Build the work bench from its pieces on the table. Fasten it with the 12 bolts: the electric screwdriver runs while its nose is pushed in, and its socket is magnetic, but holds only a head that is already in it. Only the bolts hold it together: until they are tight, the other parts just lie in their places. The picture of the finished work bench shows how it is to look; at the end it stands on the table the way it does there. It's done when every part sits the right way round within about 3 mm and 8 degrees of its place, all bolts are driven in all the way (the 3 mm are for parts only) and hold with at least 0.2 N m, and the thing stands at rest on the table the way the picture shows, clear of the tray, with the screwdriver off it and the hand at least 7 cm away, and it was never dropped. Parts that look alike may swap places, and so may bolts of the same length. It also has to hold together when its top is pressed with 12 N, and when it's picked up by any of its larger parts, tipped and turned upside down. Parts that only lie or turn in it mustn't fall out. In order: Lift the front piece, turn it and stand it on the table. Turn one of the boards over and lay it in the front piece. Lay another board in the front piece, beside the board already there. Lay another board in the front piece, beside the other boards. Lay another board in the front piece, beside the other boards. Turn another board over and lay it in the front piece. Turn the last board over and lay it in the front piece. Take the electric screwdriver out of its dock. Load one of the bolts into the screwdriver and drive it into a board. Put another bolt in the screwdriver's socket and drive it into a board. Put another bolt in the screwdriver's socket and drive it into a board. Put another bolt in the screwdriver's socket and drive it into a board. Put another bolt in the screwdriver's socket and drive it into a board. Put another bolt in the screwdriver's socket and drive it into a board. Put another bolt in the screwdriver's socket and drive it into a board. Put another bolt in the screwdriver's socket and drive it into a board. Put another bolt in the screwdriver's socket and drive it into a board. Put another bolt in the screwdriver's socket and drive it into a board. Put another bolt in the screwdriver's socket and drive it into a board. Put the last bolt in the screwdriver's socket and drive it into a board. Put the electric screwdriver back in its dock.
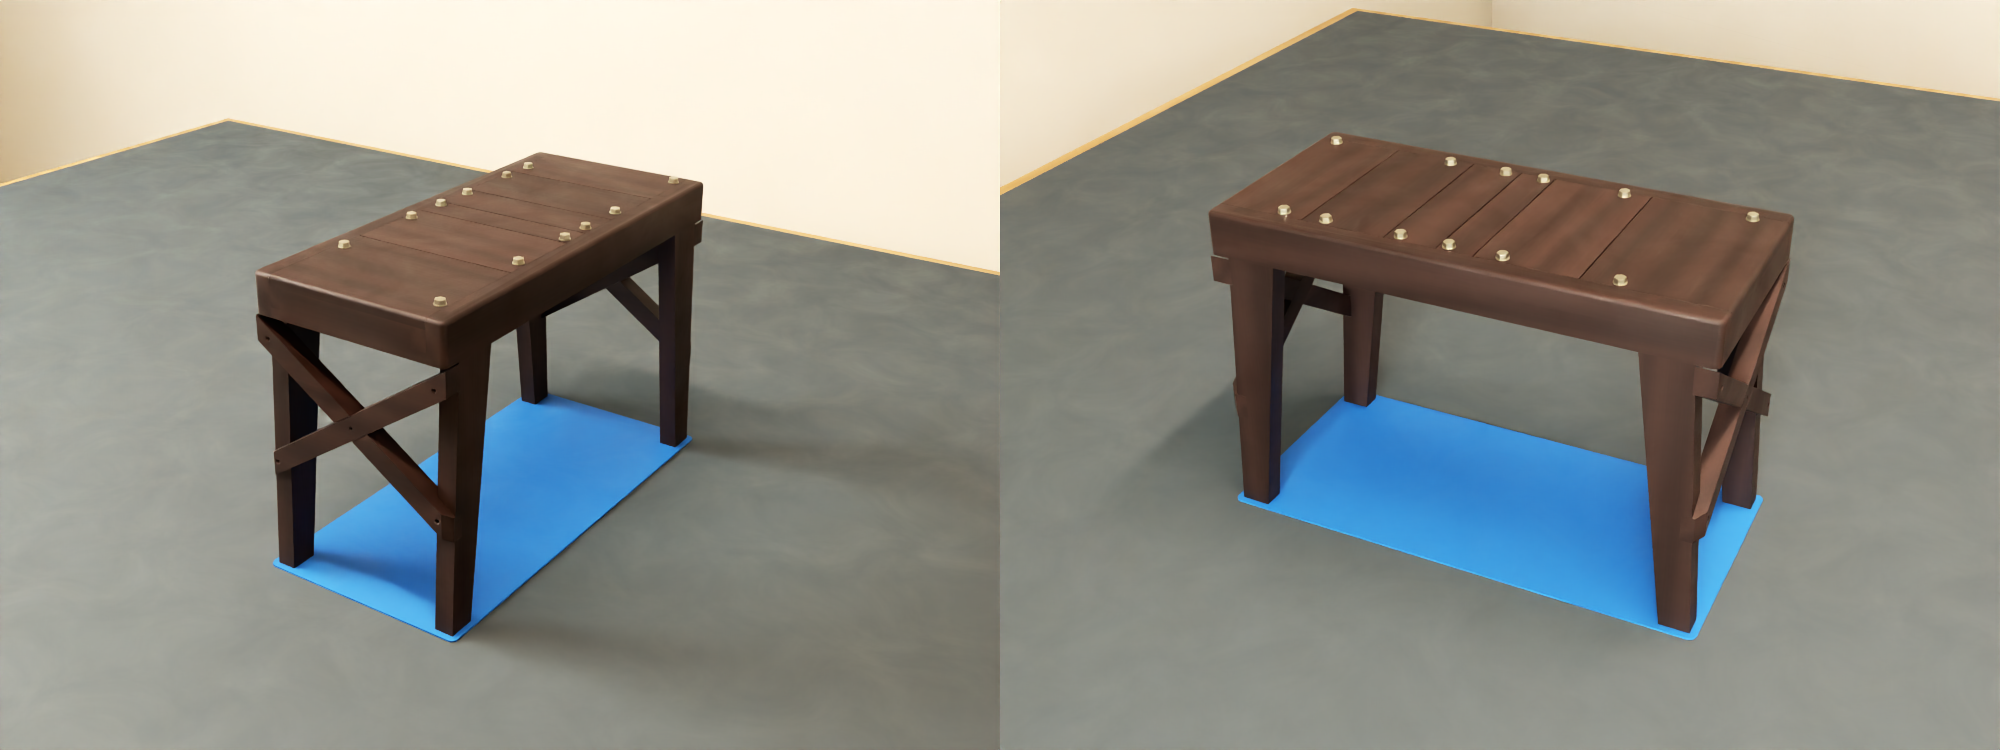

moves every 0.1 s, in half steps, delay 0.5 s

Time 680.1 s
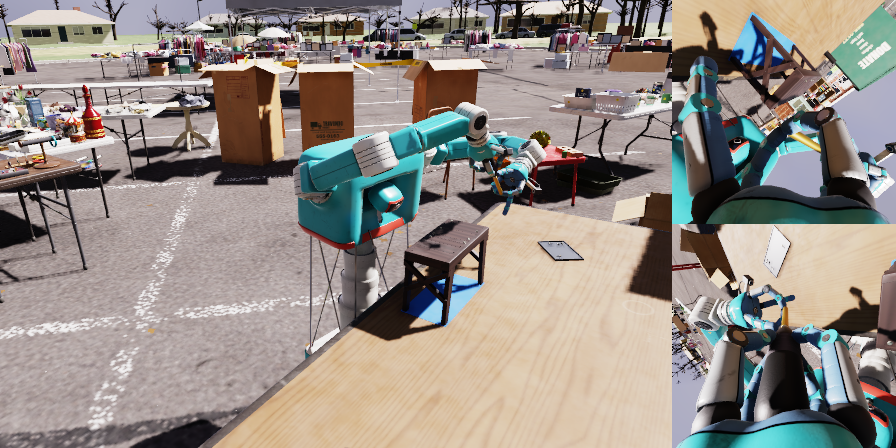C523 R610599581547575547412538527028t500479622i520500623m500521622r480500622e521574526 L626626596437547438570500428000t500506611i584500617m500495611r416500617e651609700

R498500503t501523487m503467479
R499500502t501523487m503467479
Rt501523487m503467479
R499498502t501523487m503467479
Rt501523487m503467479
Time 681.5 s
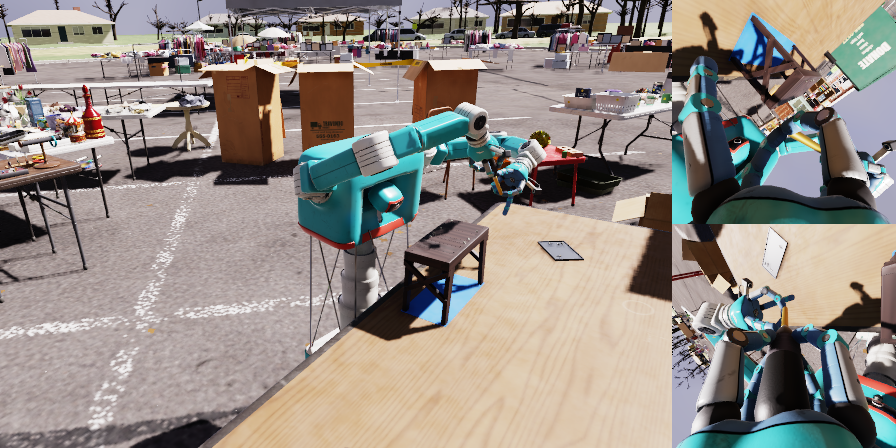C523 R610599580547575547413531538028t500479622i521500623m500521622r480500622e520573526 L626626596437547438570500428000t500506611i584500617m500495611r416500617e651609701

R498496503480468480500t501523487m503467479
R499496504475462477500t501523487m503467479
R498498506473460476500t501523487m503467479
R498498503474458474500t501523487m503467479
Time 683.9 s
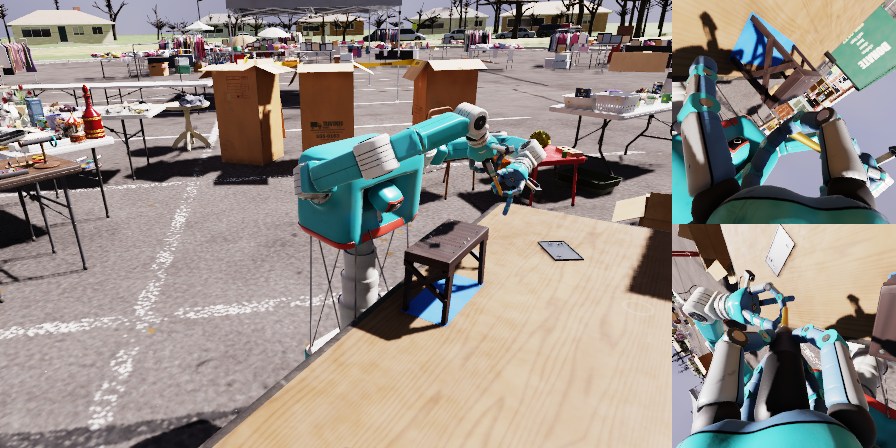C523 R610599580547575547412544518028t500479622i521500623m500521622r480500622e521575525 L626626596437547438570500428000t500506611i585500616m500495610r415500617e651609700

Rt501523487m503467478 L498498503r499500499
Rt501523487m503467478 L501502506t500499500
Rt501523487m503467478 L507510507i501500499
Rt501523487m503467478 L513516509
R499494502t501523487m503467479 L513520509
Rt501523487m503467479 L510518510m500501500r499500500
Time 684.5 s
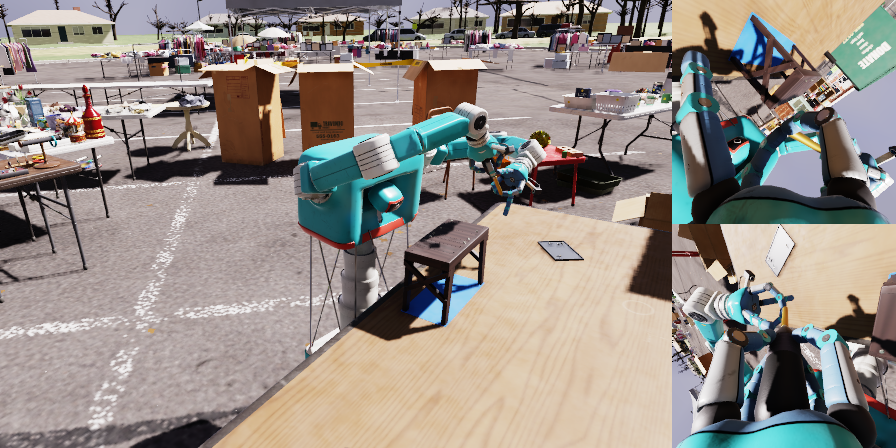C523 R610599580547575547412544518028t500479622i521500623m500521622r480500622e521575525 L626626596437547438570500428000t500506610i589500614m500495610r411500614e651609701

Rt501523487m503467478 L505510506
Rt501523487m503467478 L497496500
R497496500t501523487m503467478 Lr499500499
Rt501523487m503467478 Lr498500498
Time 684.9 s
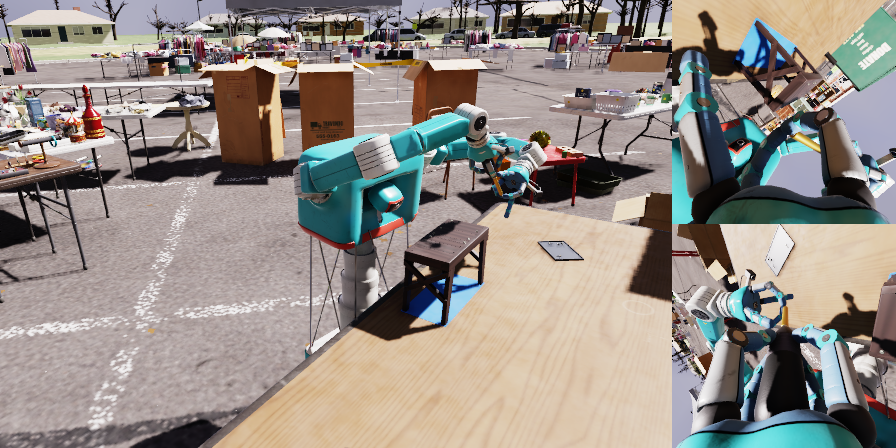C523 R610599581547575547412544518028t500479622i521500623m500521622r480500622e521575525 L628630597437547438570500428000t500506611i590500613m500495610r410500613e651611702

Rt501523487m503467478
Rt501523487m503467478
Rt501523487m503467478 L499496502
Rt501523487m503467478
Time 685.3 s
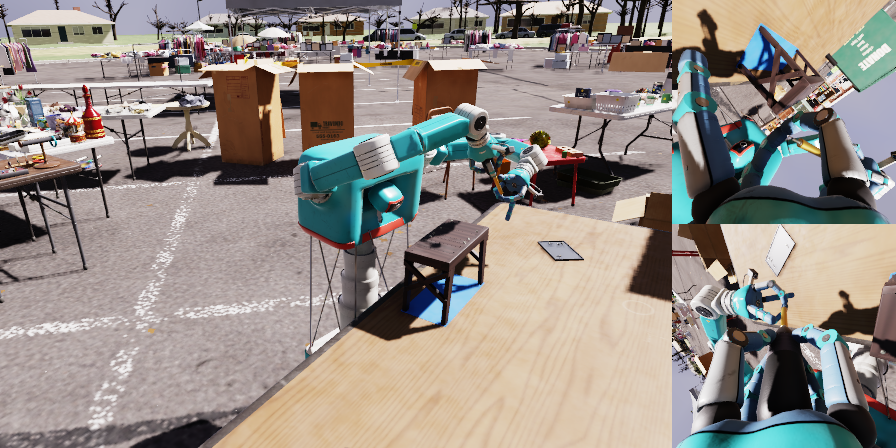C523 R610599581547575547412544518028t500479622i521500623m500521622r480500622e521575525 L629631598437547438570500428000t500505611i590500613m500495610r409500613e651611702

Rt501523487m503467478
Rt501523487m503467478
Rt501523487m503467478
Rt501523487m503467478
Rt501523487m503467478
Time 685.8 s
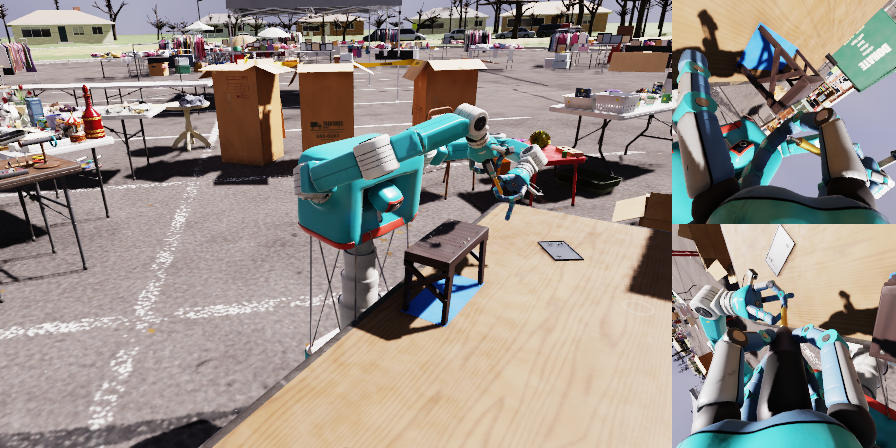C523 R610600581547575547412544518028t500479622i521500623m500521622r480500622e521575525 L629631598437547438570500428000t500505611i590500613m500495610r410500614e651611702

Rt501523487m503467478
Rt501523487m503467478
Rt501523487m503467478
Rt501523487m503467478
Rt501523487m503467478
Rt501523487m503467478
Rt501523487m503467478
Rt501523487m503467478
Rt501523487m503467478
Rt501523487m503467478
Rt501523487m503467478
Rt501523487m503467478
Rt501523487m503467478
Rt501523487m503467478
Rt501523487m503467478
Rt501523487m503467478
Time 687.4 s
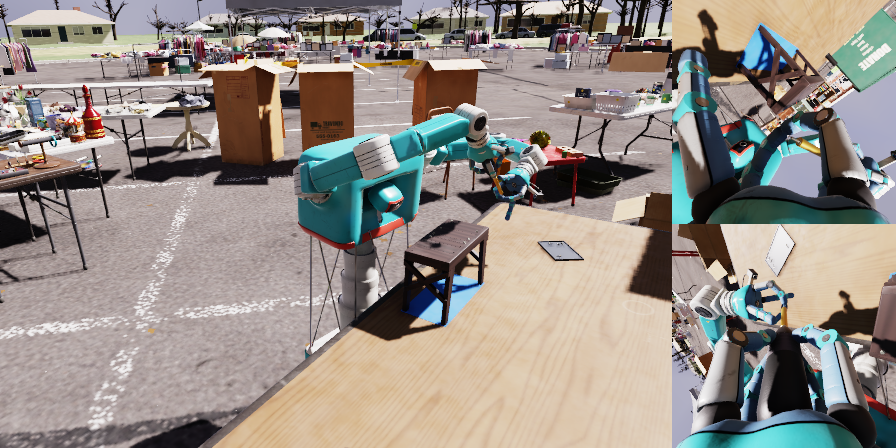C523 R610600581547575547412544518028t500479622i521500623m500521622r480500622e521575525 L629631598437547438570500428000t500505611i590500613m500495610r410500614e651611702

Rt501523487m503467478
Rt501523487m503467478
Rt501523487m503467478
Rt501523487m503467478
Rt501523487m503467478
Rt501523487m503467478
Rt501523487m503467478
Rt501523487m503467478
Rt501523487m503467478
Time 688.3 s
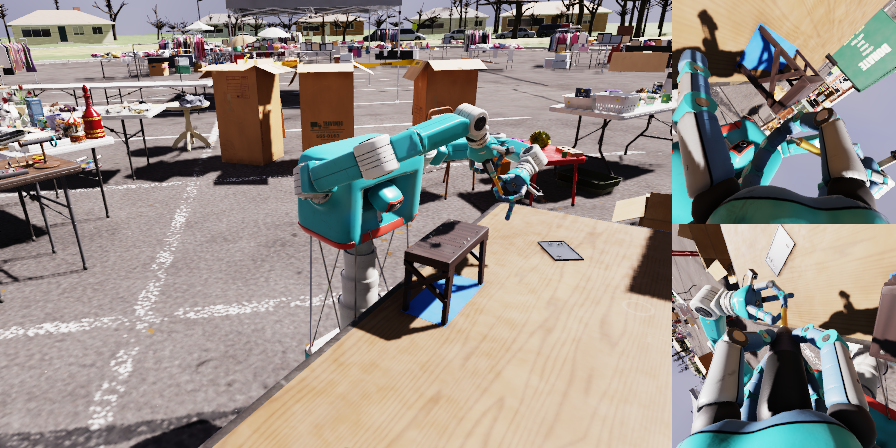C523 R610600581547575547412544518028t500479622i521500623m500521622r480500622e521575525 L629631598437547438570500428000t500505611i590500613m500495610r410500614e651611702

Rt501523487m503467478
Rt501523487m503467478
R497492500t501523487m503467478
R492488497t501523487m503467478
R487482491t501523487m503467478
R481478486t501523487m503467478
R475472480499500502500t501523487m503467478 L500494503
R472468474496502505500t501523487m503467478 L504492508
R468470466493506512500t501523487m503467478 L509490511503498500500
R467478461488508521500t501523487m503467478 L515492513508496499500
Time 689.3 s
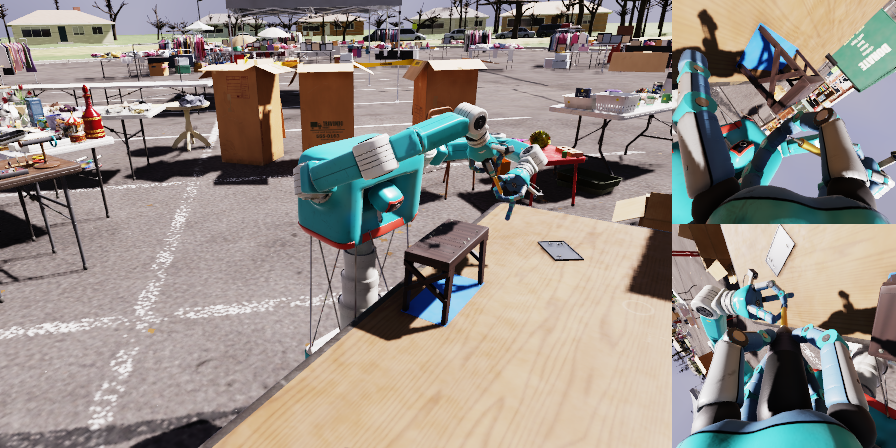C523 R609598580547575547412544518028t500479622i521500623m500521622r480500622e520575525 L629631598437547438570500428000t500505611i590500613m500495610r410500614e651611702

R465486453480512530500t501523487m503467478 L522498514517492497500
R464492447476518540500t501523487m503467478 L529504514526486499500
R462496440474522543500t501523487m503467478 L533510512537478497500i501500500
R459500433472526542500t501523487m503467478 L535520506545472496500t500501500i503500498m500499500r494500495
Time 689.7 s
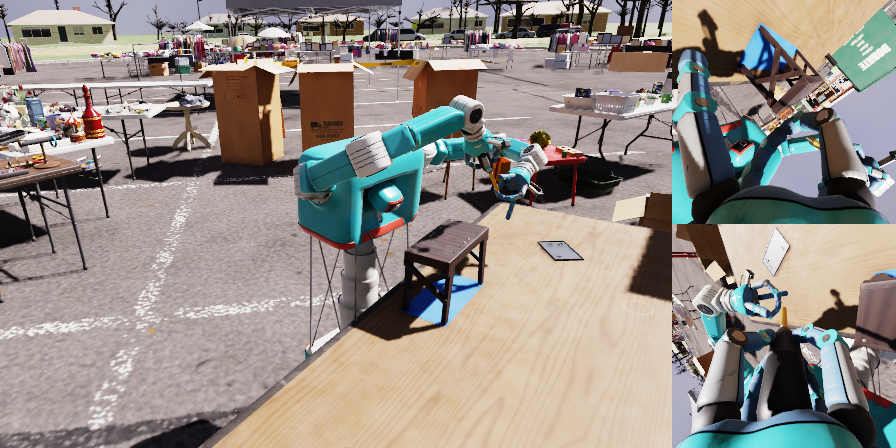C523 R603593573544578544410540519028t500479622i521500623m500521622r480500622e516572523 L630630599437547438570500429000t500505611i590500613m500495610r410500614e651610703

R457502429476528537500t501523487m503467478 L536528501548466495500t500503501i505500496m500497501r495500495
R457502429479530532500t501523487m503467478 L536532501548462495500t500501501i504500496m500498501
R456500431482530524500t501523487m503467478 L536532501547458497500t500503500m500496501r497500497
R457502434486528519500t501523487m503467478 L537532500545454496500t500501500m500499500r496500496
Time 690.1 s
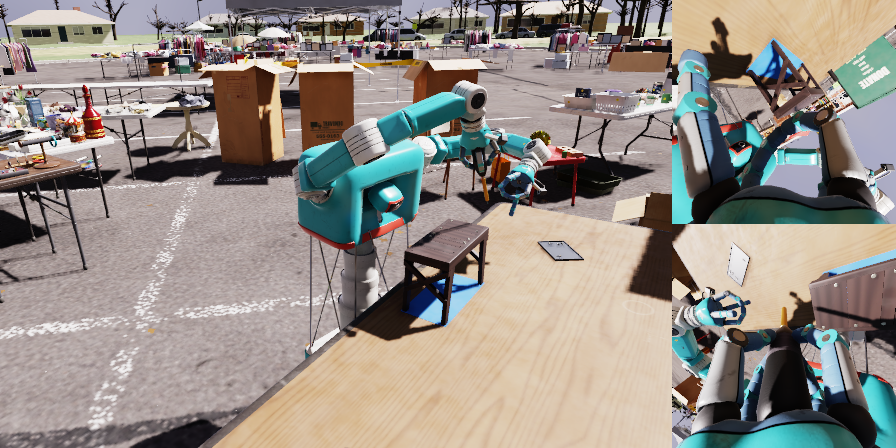C523 R595592561525593526405519525028t500479622i521500623m500521622r480500622e516565528 L636632602444559442577512438000t500505611i591500613m500495610r410500614e650605703

R461508442491524513500t501523487m503467478 L540534499541452495500t500503500m500497500
R470512453495520506500t501523487m503467478 L540534499538450495500t500501500m500499500
R479514468498514503500t501523487m503467478 L542534501534446498500t500503500m500497500
R485516479498510503500t501523487m503467478 L542536501531444498500t500501500m500499500
